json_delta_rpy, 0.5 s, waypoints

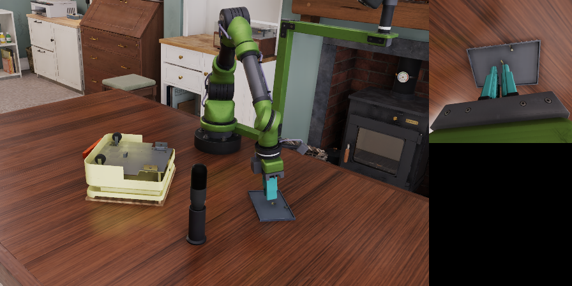R 204 364 798, -15 6 -99, 60 80 -5, 11. Camera 1057 870 1362, -70 -59 -40, -66 75 5

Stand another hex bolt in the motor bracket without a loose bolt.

{"arm": {"position": {"x": -19.4, "y": -21.9, "z": 12.5}, "rotation": {"roll": 22.2, "pitch": 24.3, "yaw": 18.2}}}
